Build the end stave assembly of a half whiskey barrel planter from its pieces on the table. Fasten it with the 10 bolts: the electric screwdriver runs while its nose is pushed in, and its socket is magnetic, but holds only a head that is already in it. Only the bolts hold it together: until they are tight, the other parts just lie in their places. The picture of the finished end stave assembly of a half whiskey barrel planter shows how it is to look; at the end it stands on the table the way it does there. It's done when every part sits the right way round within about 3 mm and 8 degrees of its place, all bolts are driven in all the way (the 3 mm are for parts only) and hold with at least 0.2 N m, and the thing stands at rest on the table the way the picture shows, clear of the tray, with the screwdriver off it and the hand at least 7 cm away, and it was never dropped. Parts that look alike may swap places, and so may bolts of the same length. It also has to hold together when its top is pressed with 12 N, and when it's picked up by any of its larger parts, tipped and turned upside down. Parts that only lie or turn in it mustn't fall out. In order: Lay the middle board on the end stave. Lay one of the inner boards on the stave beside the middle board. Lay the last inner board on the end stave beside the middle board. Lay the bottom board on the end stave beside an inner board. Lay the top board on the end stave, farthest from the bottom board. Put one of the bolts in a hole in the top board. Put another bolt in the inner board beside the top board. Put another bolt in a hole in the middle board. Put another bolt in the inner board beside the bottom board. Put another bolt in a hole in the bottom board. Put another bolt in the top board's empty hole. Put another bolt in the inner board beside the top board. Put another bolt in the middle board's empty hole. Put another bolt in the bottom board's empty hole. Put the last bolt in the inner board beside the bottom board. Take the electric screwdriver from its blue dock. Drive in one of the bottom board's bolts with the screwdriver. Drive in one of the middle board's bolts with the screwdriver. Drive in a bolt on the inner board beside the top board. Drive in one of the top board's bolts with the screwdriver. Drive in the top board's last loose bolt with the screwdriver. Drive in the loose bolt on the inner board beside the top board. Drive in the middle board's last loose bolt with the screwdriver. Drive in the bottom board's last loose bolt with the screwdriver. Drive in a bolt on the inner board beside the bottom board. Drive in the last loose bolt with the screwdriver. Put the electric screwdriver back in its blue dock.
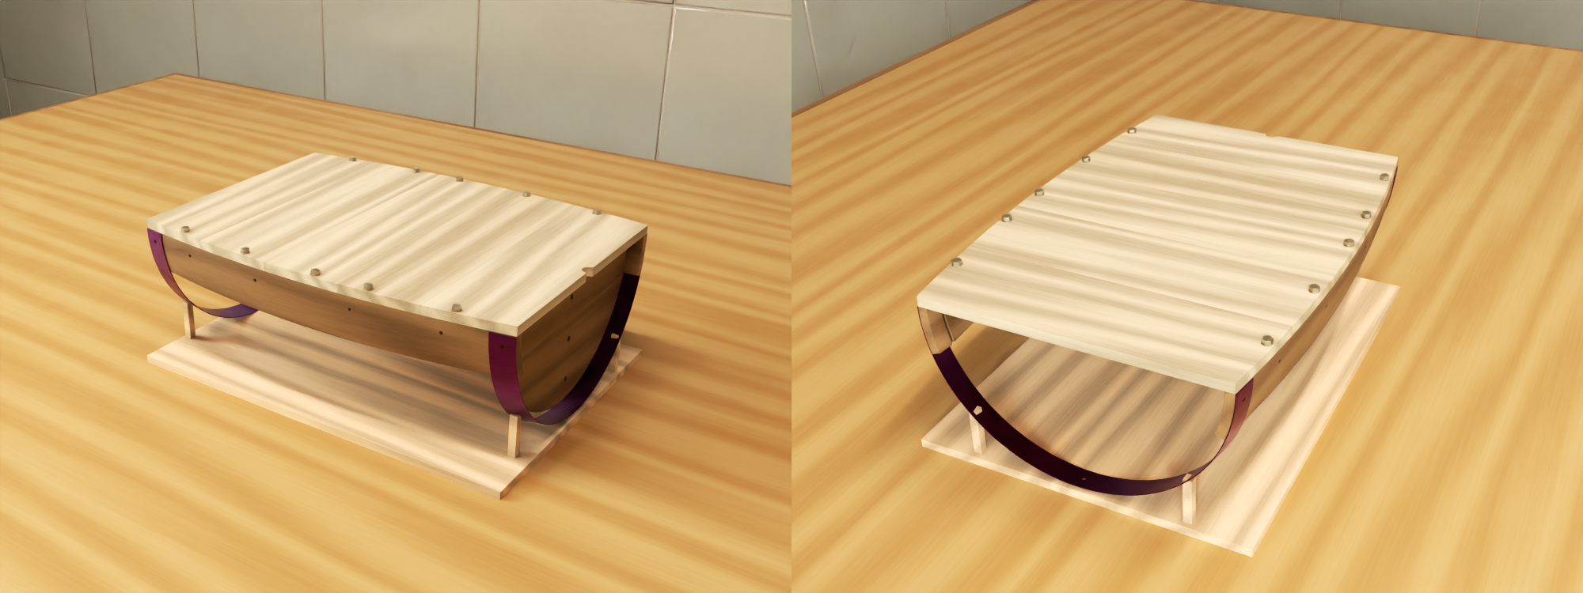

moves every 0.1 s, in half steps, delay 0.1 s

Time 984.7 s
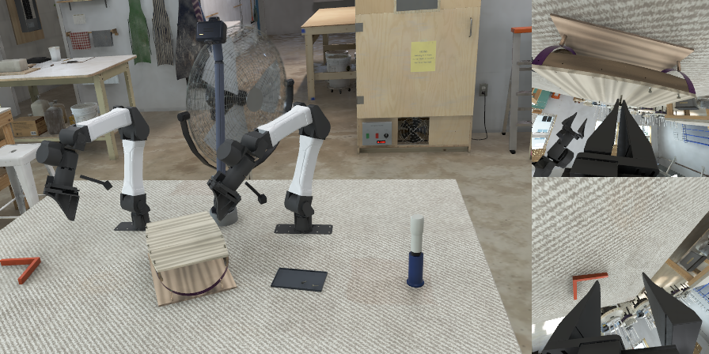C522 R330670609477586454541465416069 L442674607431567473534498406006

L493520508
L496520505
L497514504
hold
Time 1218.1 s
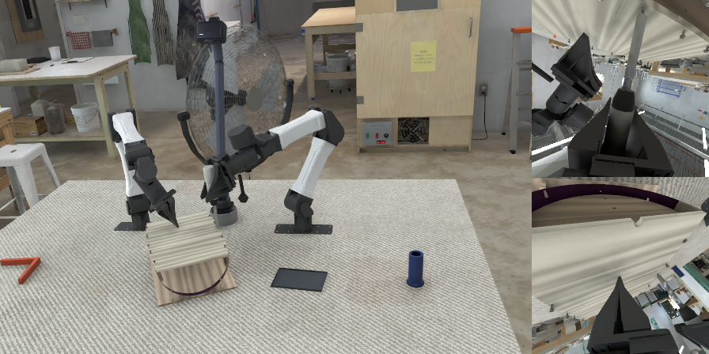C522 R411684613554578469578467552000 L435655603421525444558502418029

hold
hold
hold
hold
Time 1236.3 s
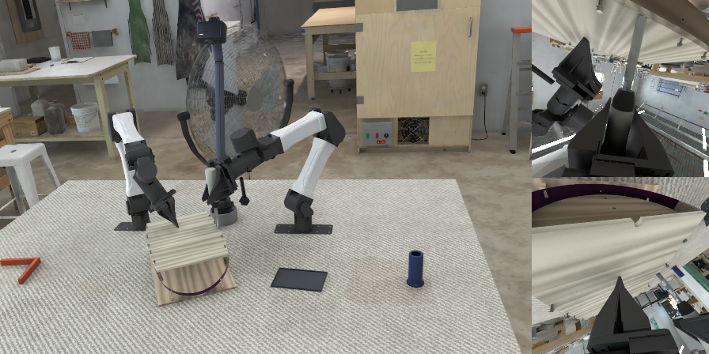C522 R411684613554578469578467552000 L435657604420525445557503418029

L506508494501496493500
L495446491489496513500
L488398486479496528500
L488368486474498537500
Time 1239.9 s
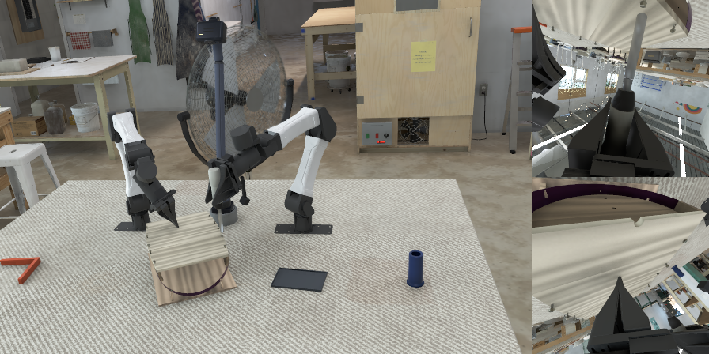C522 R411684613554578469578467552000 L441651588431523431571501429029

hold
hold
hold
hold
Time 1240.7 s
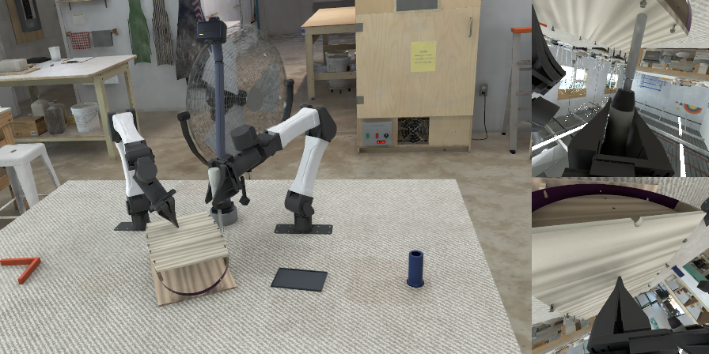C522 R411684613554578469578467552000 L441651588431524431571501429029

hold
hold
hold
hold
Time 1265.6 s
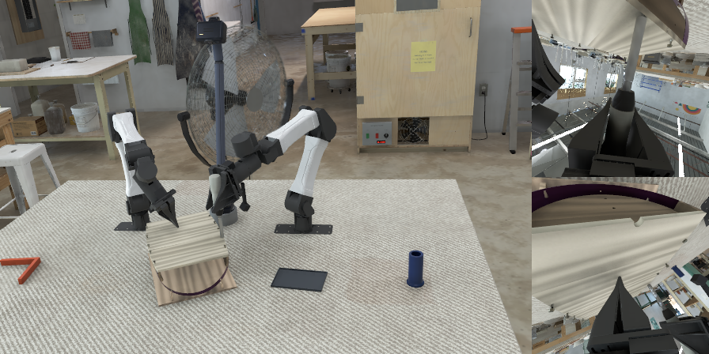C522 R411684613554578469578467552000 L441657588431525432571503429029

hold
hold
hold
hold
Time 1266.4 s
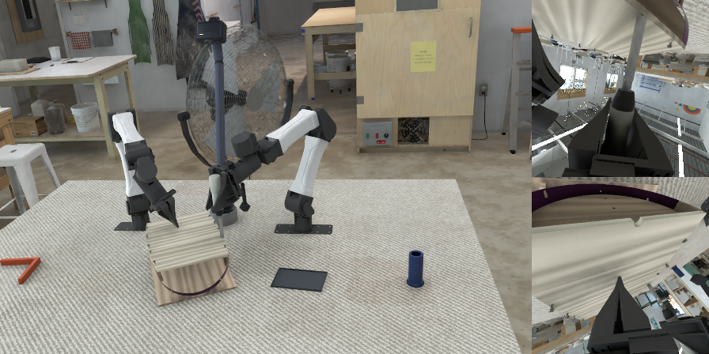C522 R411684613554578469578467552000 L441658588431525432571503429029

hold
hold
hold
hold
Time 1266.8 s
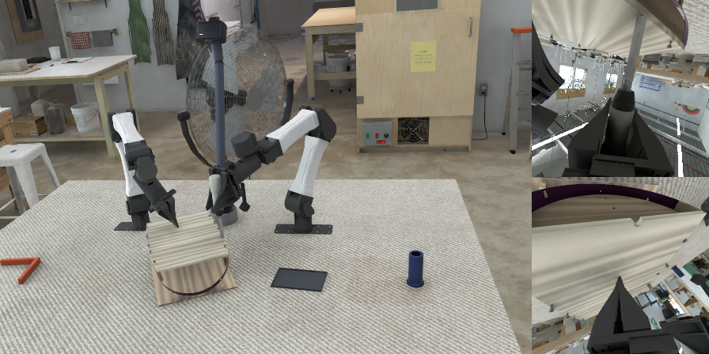C522 R411684613554578469578467552000 L441658588431525432571503430029

hold
hold
hold
hold
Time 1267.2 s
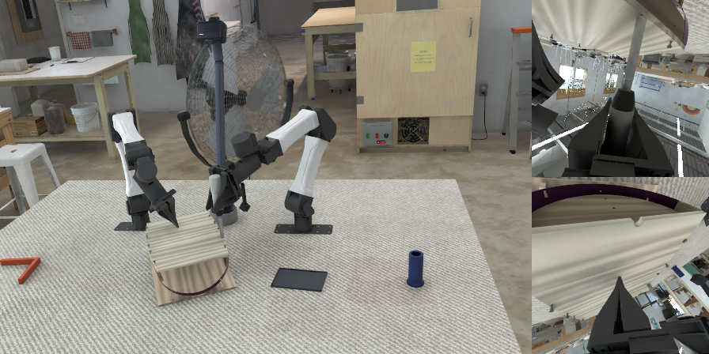C522 R411684613554578469578467552000 L441658588431525432571503430029

hold
hold
hold
hold
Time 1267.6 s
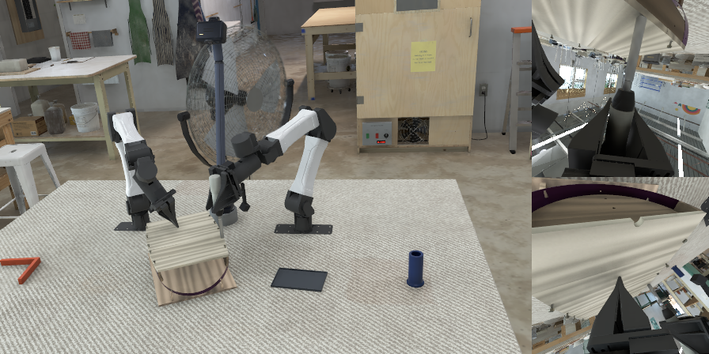C522 R411684613554578469578467552000 L441658588431525432571503430029

hold
hold
hold
hold
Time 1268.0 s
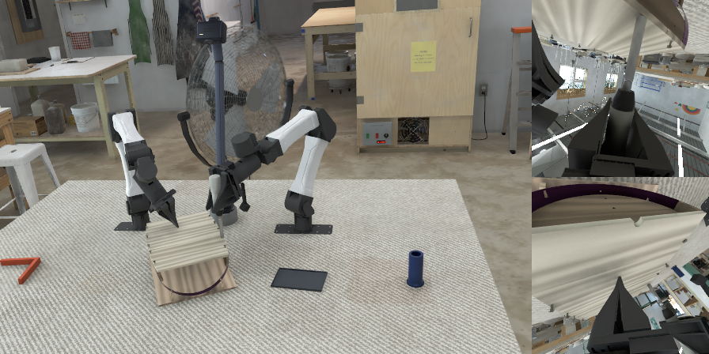C522 R411684613554578469578467552000 L441658588431525432571503429029

hold
hold
hold
hold
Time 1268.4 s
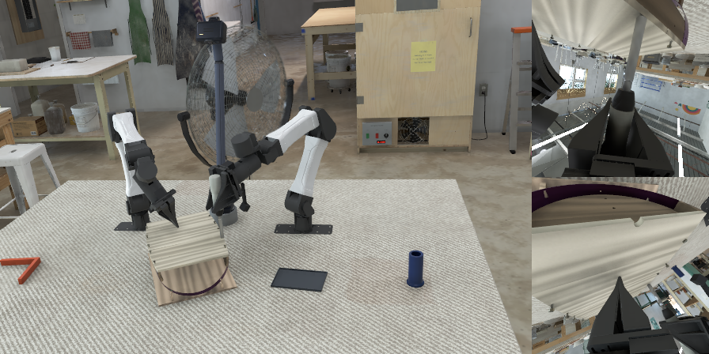C522 R411684613554578469578467552000 L441658588431525432571503429029

hold
hold
hold
hold
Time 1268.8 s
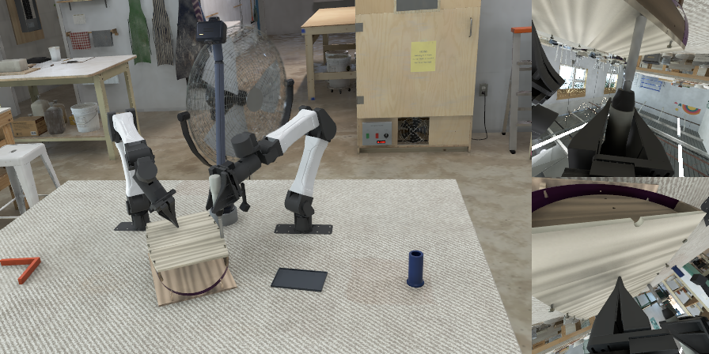C522 R411684613554578469578467552000 L441658588431525432571503429029

hold
hold
hold
hold
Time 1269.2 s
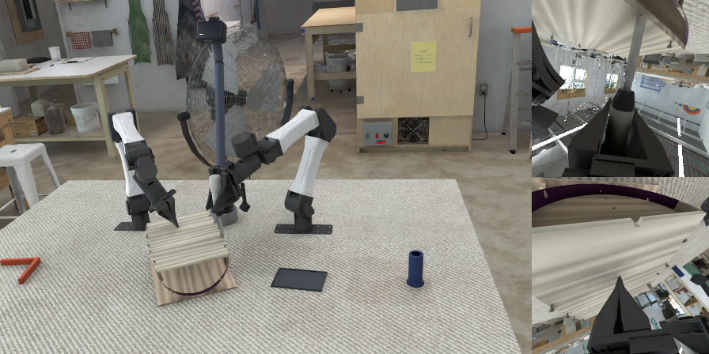C522 R411684613554578469578467552000 L441658588431525432571503429029

hold
hold
hold
hold
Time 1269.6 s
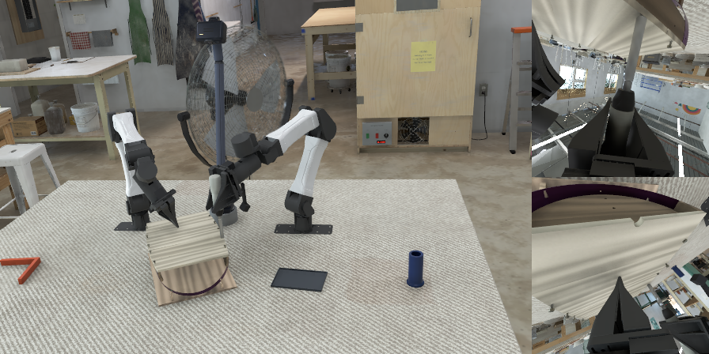C522 R411684613554578469578467552000 L441658588431525432571503429029

hold
hold
hold
hold
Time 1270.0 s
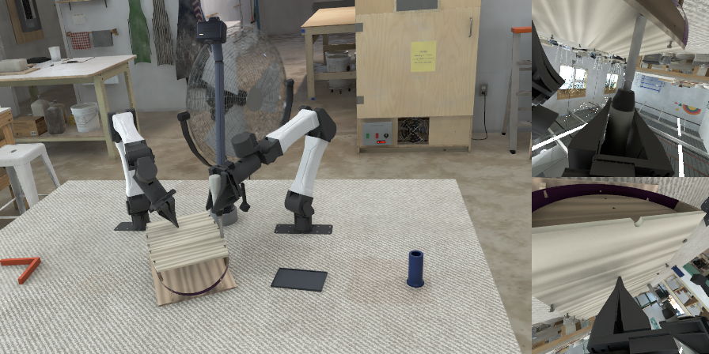C522 R411684613554578469578467552000 L441658588431525432571503429029

hold
hold
hold
hold
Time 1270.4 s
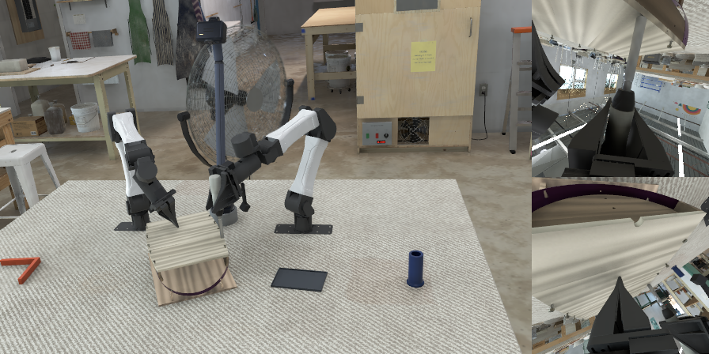C522 R411684613554578469578467552000 L441658588431525432571503429029

hold
hold
hold
hold
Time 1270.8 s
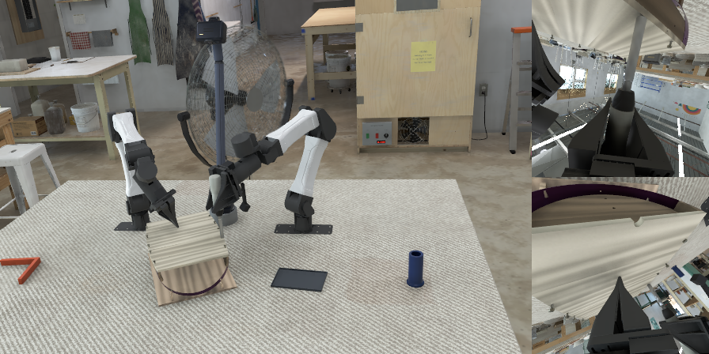C522 R411684613554578469578467552000 L441658588431525432571503429029

hold
hold
hold
hold
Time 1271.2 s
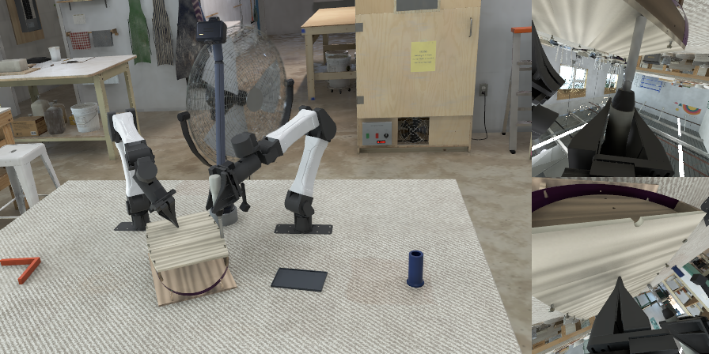C522 R411684613554578469578467552000 L441658588431525432571503429029

hold
hold
hold
hold
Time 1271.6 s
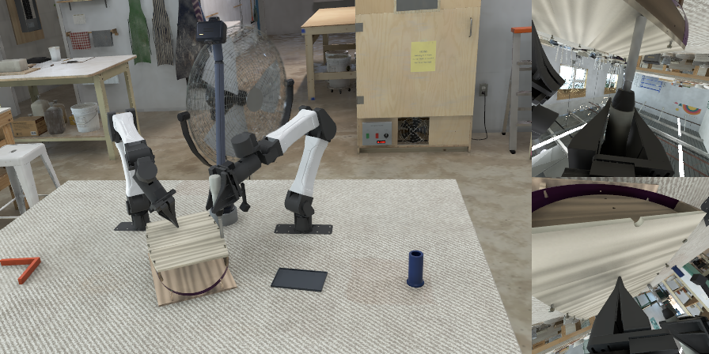C522 R411684613554578469578467552000 L441658588431525432571503429029

hold
hold
hold
hold
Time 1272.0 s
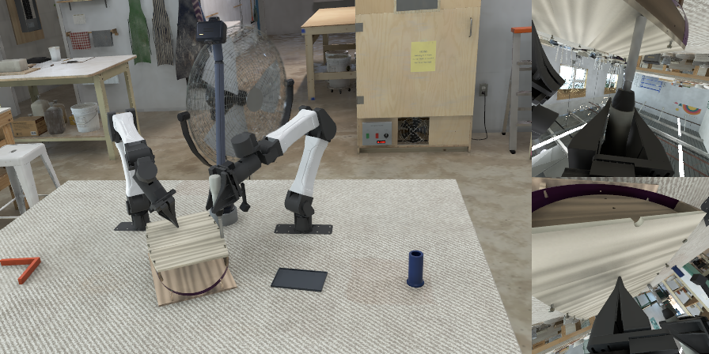C522 R411684613554578469578467552000 L441658588431525432571503429029

hold
hold
hold
hold
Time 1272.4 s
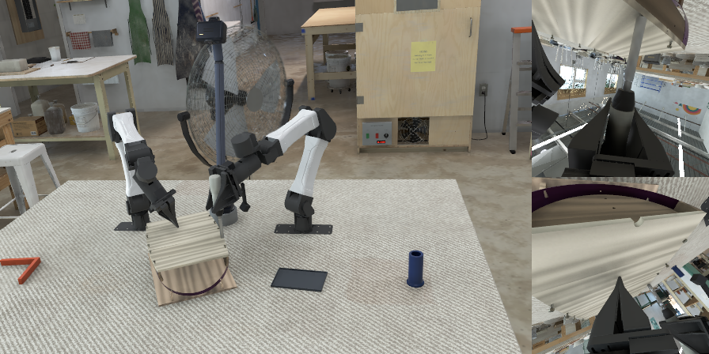C522 R411684613554578469578467552000 L441658588431525432571503429029

hold
hold
hold
hold
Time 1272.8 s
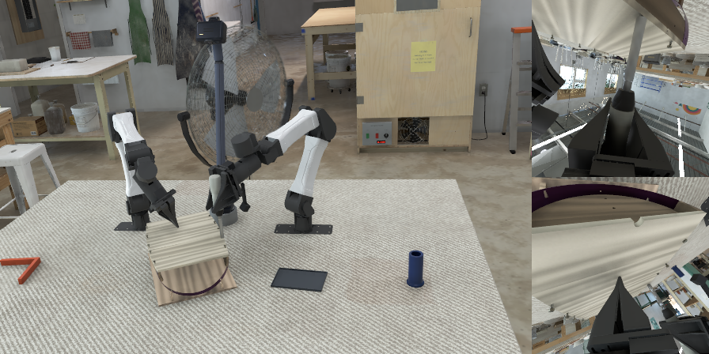C522 R411684613554578469578467552000 L441658588431525432571503429029

hold
hold
hold
hold
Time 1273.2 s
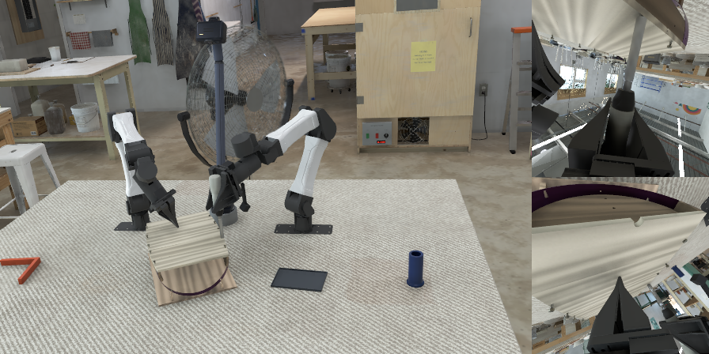C522 R411684613554578469578467552000 L441658588431525432571503429029

hold
hold
hold
hold
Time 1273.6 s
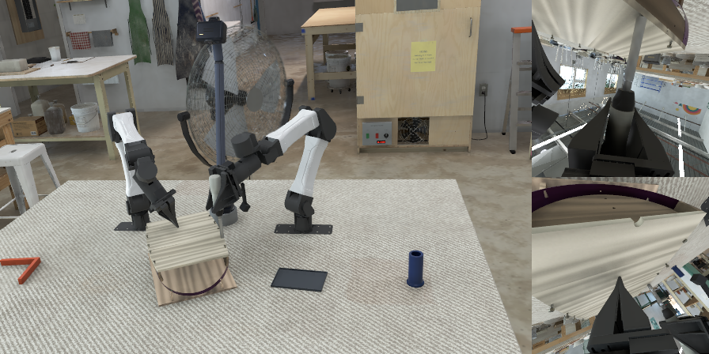C522 R411684613554578469578467552000 L441658588431525432571503429029

hold
hold
hold
hold
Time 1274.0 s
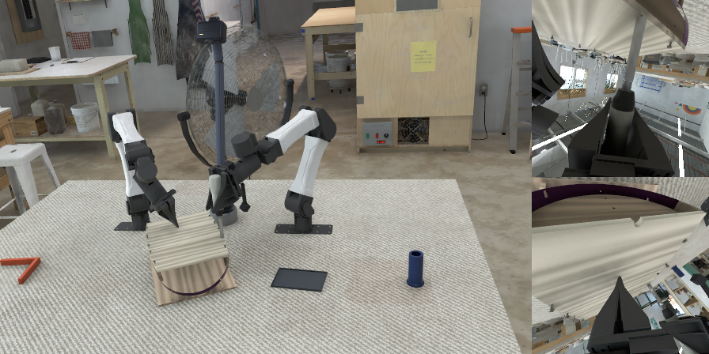C522 R411684613554578469578467552000 L441658588431525432571503429029

hold
hold
hold
hold
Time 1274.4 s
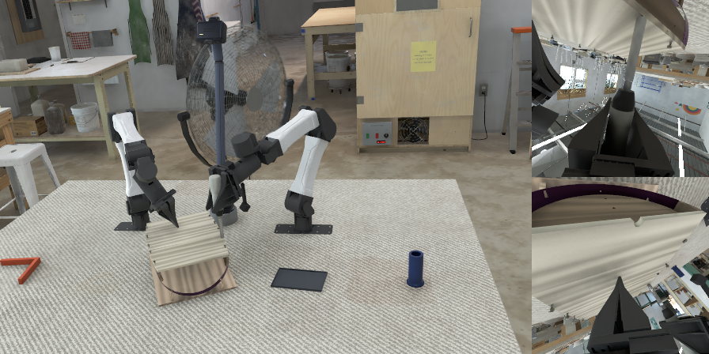C522 R411684613554578469578467552000 L441658588431525432571503429029

hold
hold
hold
hold
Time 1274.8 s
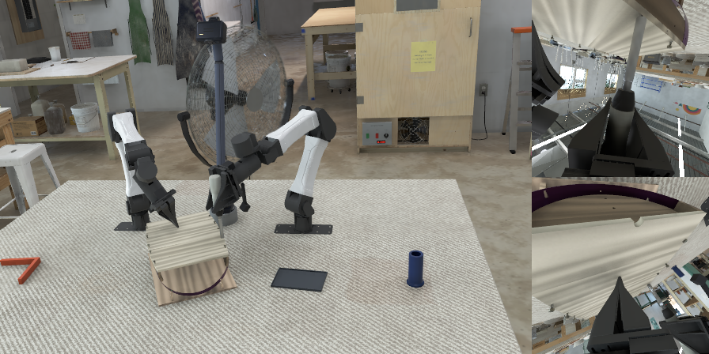C522 R411684613554578469578467552000 L441658588431525432571503429029

hold
L541630530533498460500
L526578515520498473500
L512516501504498491500
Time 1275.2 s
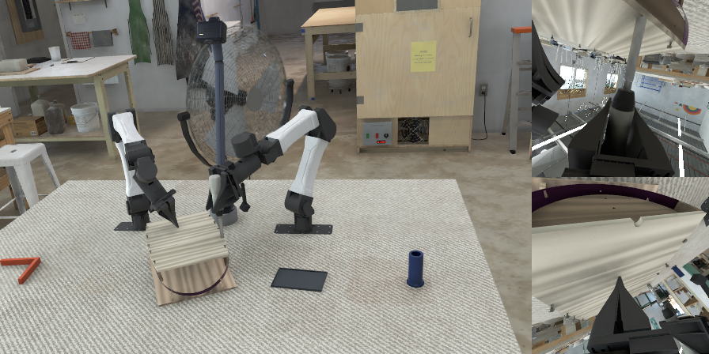C522 R411684613554578469578467552000 L441658588431524432571502429029

L500456491490498507500
L492404486477498521500
L490372485471498530500
L489348483464498535500
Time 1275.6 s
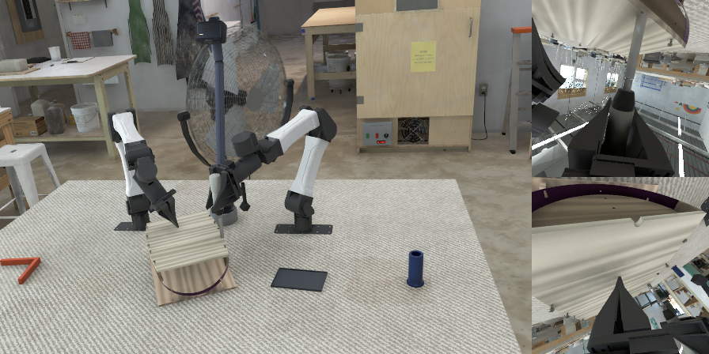C522 R411684613554578469578467552000 L441656588431523431571502429029

L490338482464498538500
L491346484
L496396493478498523500
L501442497488498511500
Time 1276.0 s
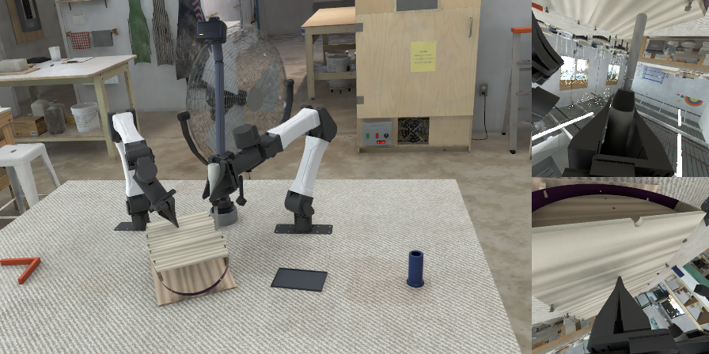C522 R411684613554578469578467552000 L440644586430511430571503429029

L504468498495498503500
L503478494499500498500
L499474482497506499500
L496466463492512502500
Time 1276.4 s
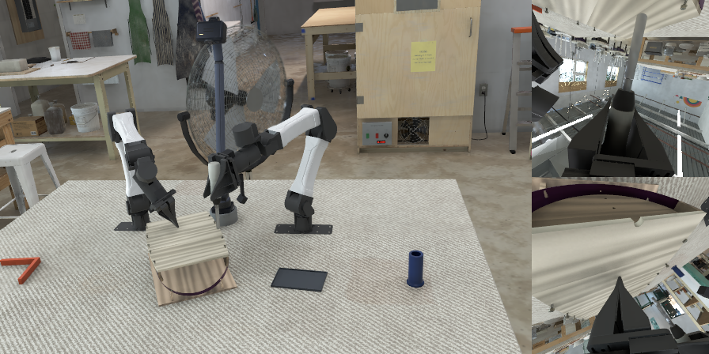C522 R411684613554578469578467552000 L441648586431519431571501430029

L501456438487516505500
L506452424485518506500
L510450426481518508500
L509452441482514510500
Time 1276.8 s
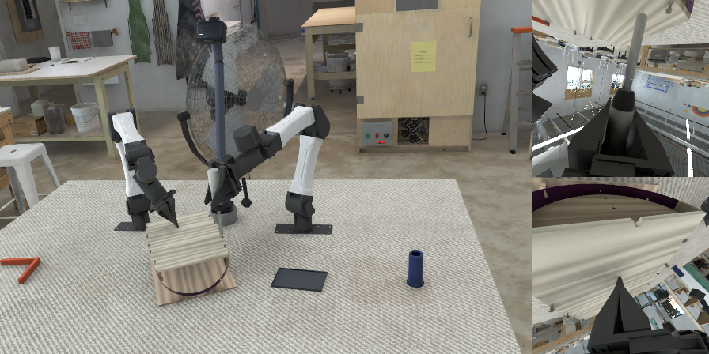C522 R411684613554578469578467552000 L442650578425524438564500423029

L503464464
L498474480484504509500
L496470488
L497464490486502508500
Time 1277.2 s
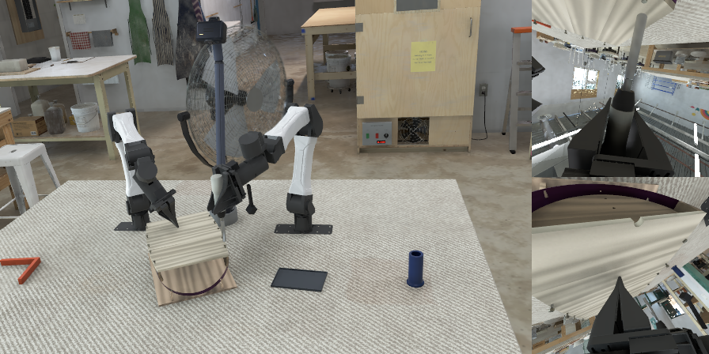C522 R411684613554578469578467552000 L443652573423523441561500420029

hold
hold
hold
hold
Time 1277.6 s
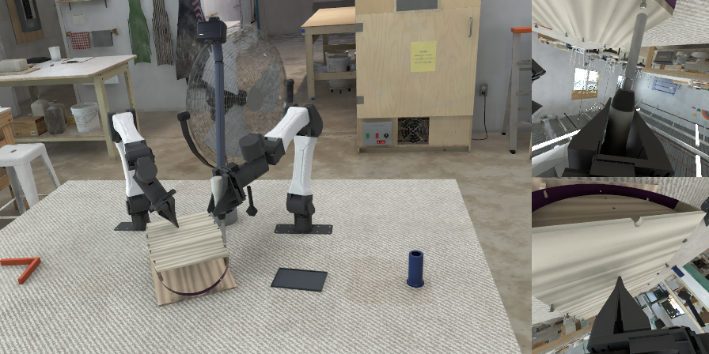C522 R411684613554578469578467552000 L444653573423524441560500420029

hold
hold
hold
hold
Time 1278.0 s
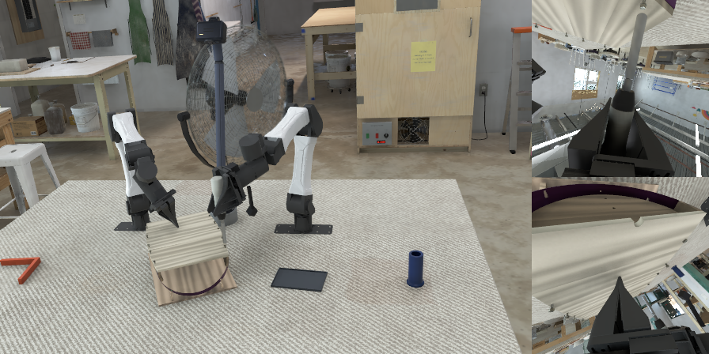C522 R411684613554578469578467552000 L444653573423524441560500420029

hold
hold
hold
hold
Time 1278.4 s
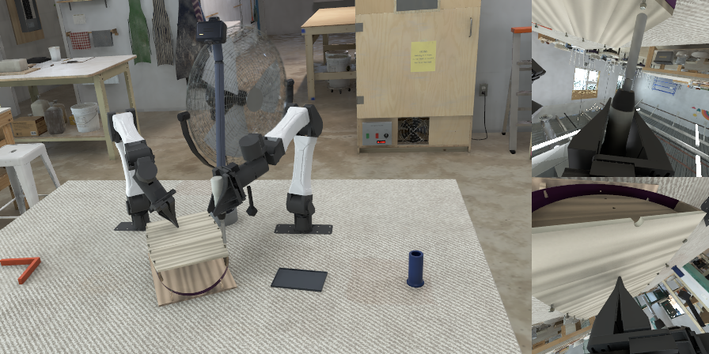C522 R411684613554578469578467552000 L444653573423524441560500420029

hold
hold
hold
hold
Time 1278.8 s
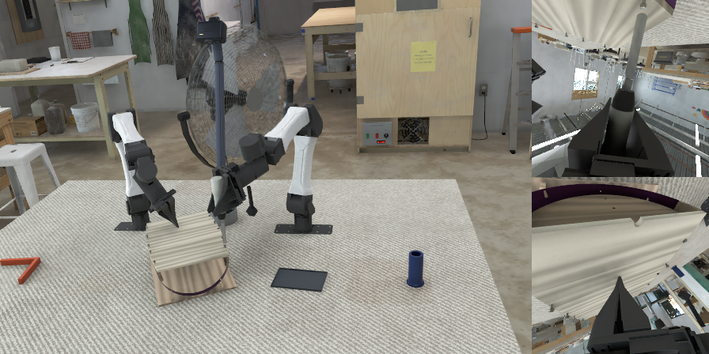C522 R411684613554578469578467552000 L444653573423524441560500420029

hold
hold
hold
hold
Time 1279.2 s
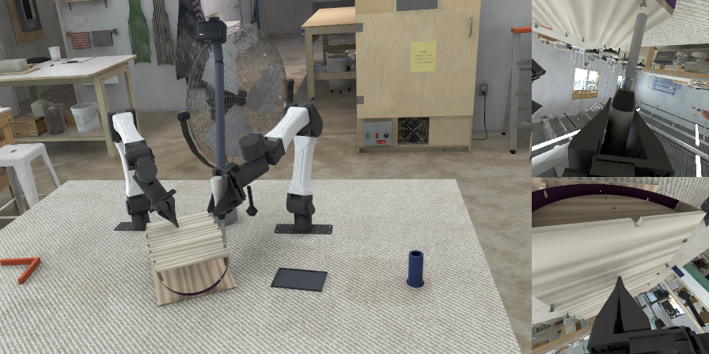C522 R411684613554578469578467552000 L444653573423524441560500420029

hold
hold
hold
hold
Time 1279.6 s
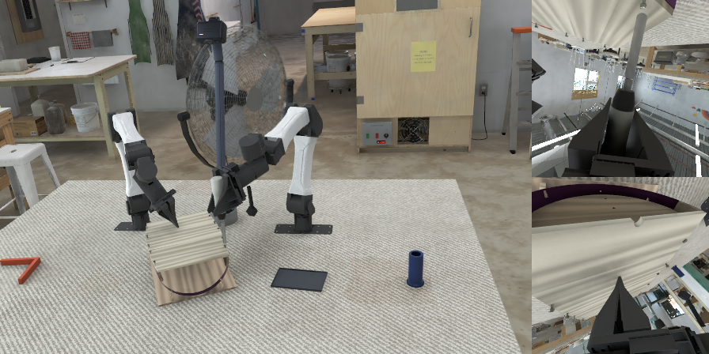C522 R411684613554578469578467552000 L444653573423524441560500420029

hold
hold
hold
hold
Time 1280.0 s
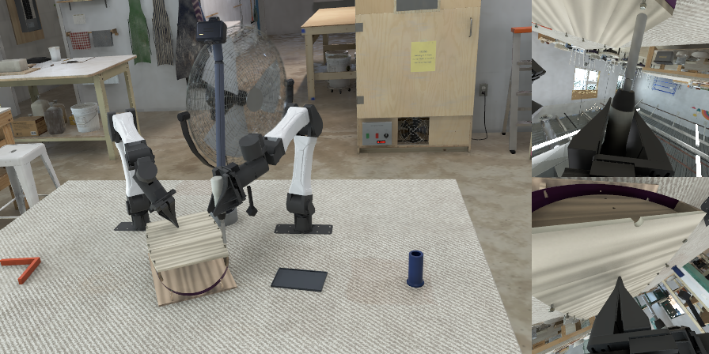C522 R411684613554578469578467552000 L444653573423524441560500420029

hold
hold
hold
hold
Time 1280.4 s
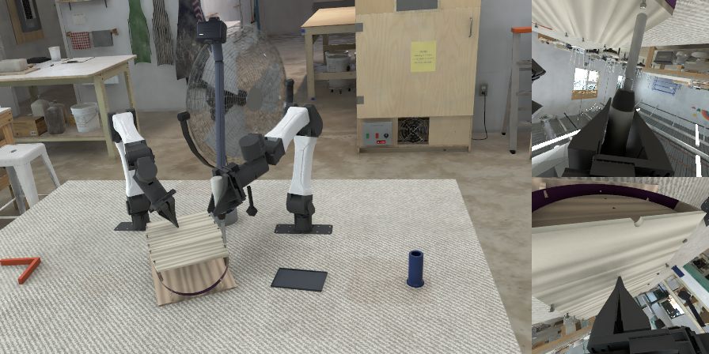C522 R411684613554578469578467552000 L444653573423524441560500420029

hold
hold
hold
hold
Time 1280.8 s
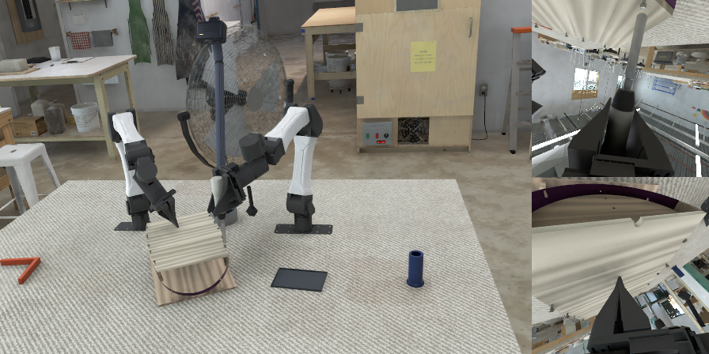C522 R411684613554578469578467552000 L444653573423524441560500420029

hold
hold
hold
hold
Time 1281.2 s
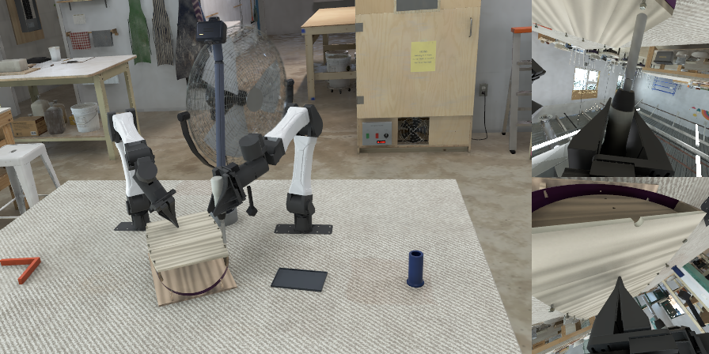C522 R411684613554578469578467552000 L444653573423524441560500420029

hold
hold
hold
hold
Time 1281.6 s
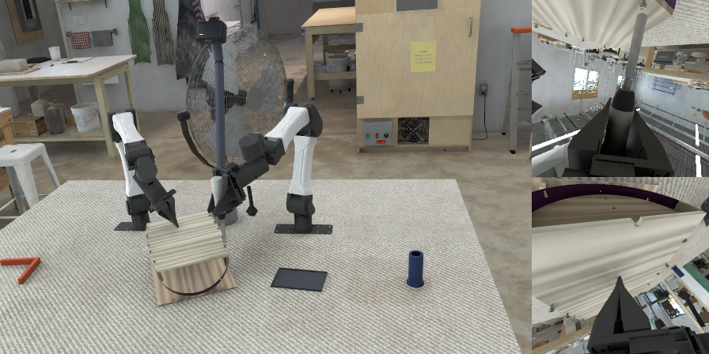C522 R411684613554578469578467552000 L444653573423524441560500420029

hold
hold
hold
hold
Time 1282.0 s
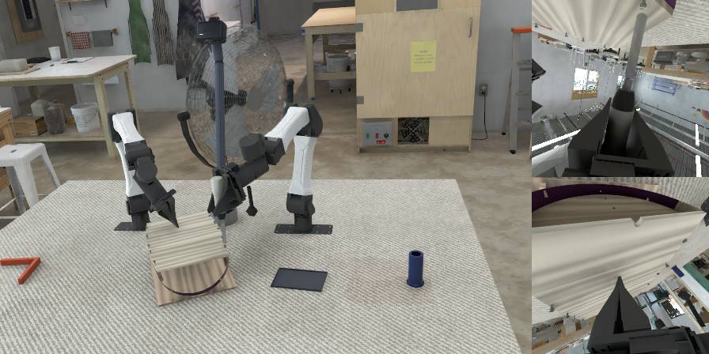C522 R411684613554578469578467552000 L444653573423524441560500420029

hold
hold
hold
hold
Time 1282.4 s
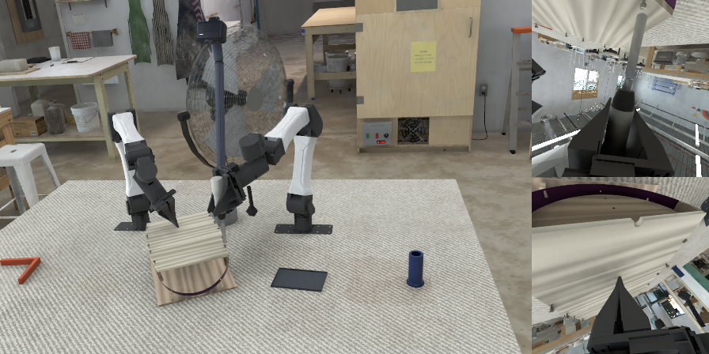C522 R411684613554578469578467552000 L444653573423524441560500420029

hold
hold
hold
hold
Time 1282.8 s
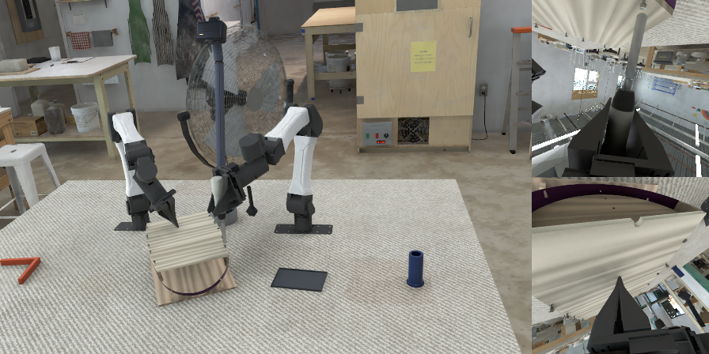C522 R411684613554578469578467552000 L444653573423524441560500420029

hold
hold
hold
hold
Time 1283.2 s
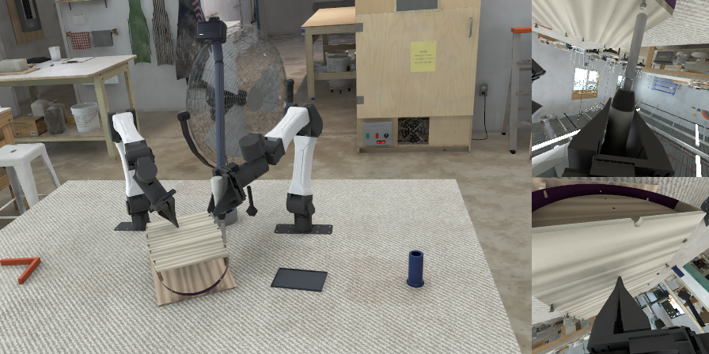C522 R411684613554578469578467552000 L444653573423524441560500420029

hold
hold
hold
hold
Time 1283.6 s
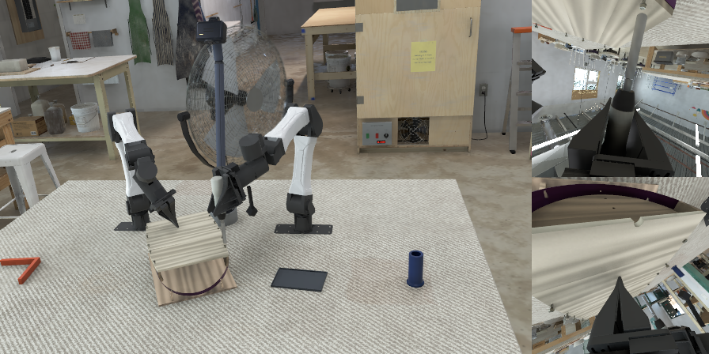C522 R411684613554578469578467552000 L444653573423524441560500420029

hold
hold
hold
hold
